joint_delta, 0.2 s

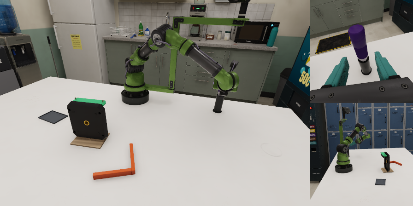R joints -47 50 25 74 8 102 28, 54 481 163, -89 8 -45, 9 100 0, 60. Camera 877 353 468, -86 -22 -47, -26 96 3

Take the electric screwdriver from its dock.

R485497500527528460509500
